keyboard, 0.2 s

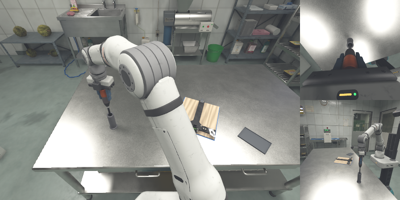R -225 488 539, 0 100 0, 96 0 -28, 36. Base. Head 0 43. Camera 731, 0 69 73, 100 0 0

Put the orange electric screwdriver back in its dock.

> d1 f29 s1 x36
